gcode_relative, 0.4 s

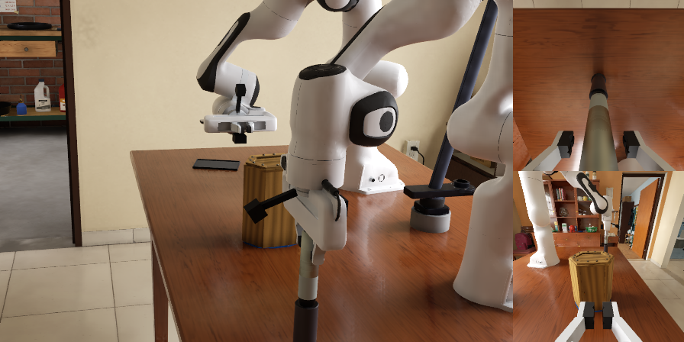R 450 -215 223, 0 100 0, 100 0 0, 9. L 523 527 208, 1 0 -100, 0 -100 0, 54. Camera 859 1435 626, -25 -92 -29, -97 25 3

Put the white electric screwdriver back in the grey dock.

T1 G91 G1 X0.0 Y0.0 Z0.0 A0.0 B0.0 C0.0 S9.3
T2 G91 G1 X1.3 Y0.6 Z4.0 A0.0 B0.0 C0.0 S60.2
